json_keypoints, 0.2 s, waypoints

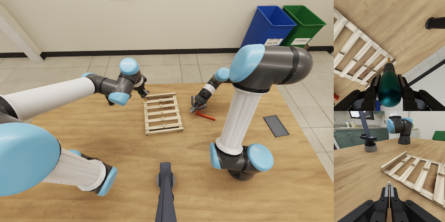R 413 -192 64, -65 65 -39, 71 70 -1, 2. L 472 134 188, 32 -2 -95, 61 77 19, 37. Camera -91 -2 850, 53 -2 -85, -3 -100 0
{"right": {"points": [491.2, -270.3, 111.5, 405.5, -200.0, 64.4, 420.9, -184.7, 64.2]}, "left": {"points": [434.1, 135.3, 301.5, 489.7, 155.2, 193.2, 455.1, 111.8, 182.3]}}

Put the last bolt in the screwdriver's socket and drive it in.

{"right": {"points": [491.4, -270.1, 111.7, 406.2, -199.3, 64.4, 420.4, -185.2, 64.2]}, "left": {"points": [422.0, 135.2, 300.3, 477.9, 152.7, 192.9, 449.5, 116.4, 182.6]}}
